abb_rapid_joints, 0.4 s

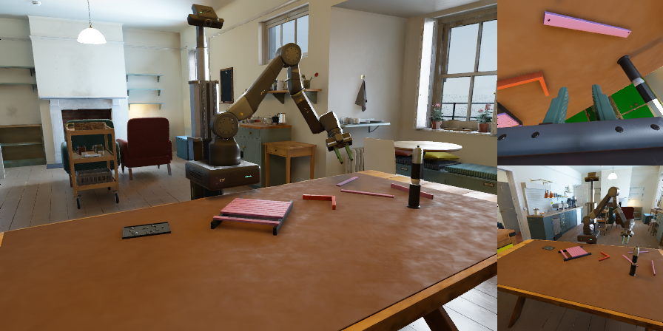R joints -73 51 96 -61 51 -19, 383 441 154, 66 -17 -73, 52 80 29, 34. Torso joints 490. Base. Camera 1447 -700 415, -84 50 -19, 51 86 -1
MoveAbsJ [-73.0,51.4,95.7,-61.1,50.9,-19.4], vmax, fine, tool0;
g_MoveTo 33.7;
Set_torso [490.2];
Set_base [0.0,0.0,0.0];

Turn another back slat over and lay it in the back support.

MoveAbsJ [-71.5,55.1,106.8,-97.4,50.0,-12.3], vmax, fine, tool0;
g_MoveTo 33.9;
Set_base [-0.1,0.1,0.0];
